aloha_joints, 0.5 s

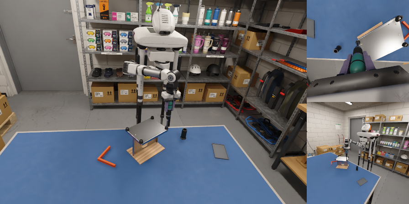R joints 57 107 -79 103 -71 96 33, 717 -27 1107, 0 0 -100, 27 -96 0, 32. Torso joints 689. Base. Camera 1636 -299 1700, -85 16 -50, 14 99 7
[1.001, 1.866, -1.385, 1.796, -1.244, 1.679, 0.572, 0.29, 0.689, 0.000, 0.000, 0.000]

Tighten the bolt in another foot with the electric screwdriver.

[1.001, 1.859, -1.395, 1.802, -1.253, 1.671, 0.574, 0.01, 0.689, 0.000, 0.000, 0.000]
